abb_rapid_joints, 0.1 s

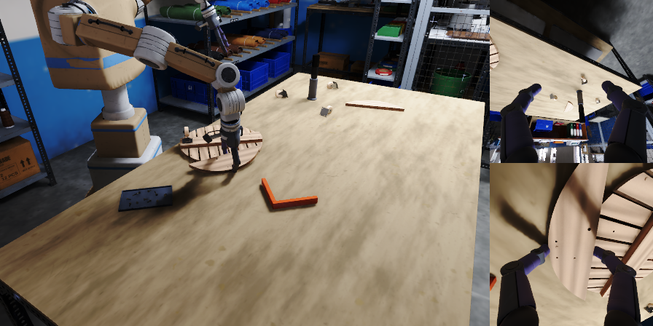R joints 87 25 -126 41 -55 39 1, 490 -337 27, -5 26 -97, -42 87 25, 65, tips 0 -41 146, 0 40 146. L joints 126 41 -111 123 -74 -2 80, 435 273 260, 42 1 -91, 0 100 0, 99, tips 0 58 146, 0 -58 147. Torso joints 486. Base. Camera 573 -1321 606, -3 86 -51, 100 3 0
T_ROB_R: MoveAbsJ [86.6,24.7,-125.8,40.5,-55.5,39.1,1.0], vmax, fine, tool0;
T_ROB_R: g_MoveTo 65.0;
T_ROB_R: Set_thumb [0.0,-41.4,145.7];
T_ROB_R: Set_index [0.0,40.2,146.5];
T_ROB_L: MoveAbsJ [126.4,41.4,-111.3,122.9,-73.8,-1.8,80.0], vmax, fine, tool0;
T_ROB_L: g_MoveTo 98.7;
T_ROB_L: Set_thumb [0.0,57.8,146.4];
T_ROB_L: Set_index [0.0,-57.5,146.9];
Set_torso [485.8];
Set_base [0.0,0.0,0.0];

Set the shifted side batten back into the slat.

T_ROB_R: MoveAbsJ [86.8,24.9,-125.6,40.9,-55.6,38.8,1.0], vmax, fine, tool0;
T_ROB_R: g_MoveTo 50.3;
T_ROB_R: Set_thumb [0.0,-14.3,139.9];
T_ROB_R: Set_index [0.0,2.2,135.6];
T_ROB_L: g_MoveTo 99.0;
T_ROB_L: Set_thumb [0.0,57.9,146.4];
T_ROB_L: Set_index [0.0,-57.9,146.8];
